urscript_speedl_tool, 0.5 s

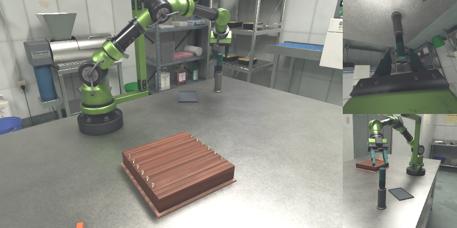R 232 220 1197, 14 78 61, -98 0 22, 48. Camera 432, -1 41 91, 100 2 0

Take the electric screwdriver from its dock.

speedl(in_tool([-0.002, 0.002, 0.034, 0.04, 0.05, 0.05]), a=5)
rq_move(132)
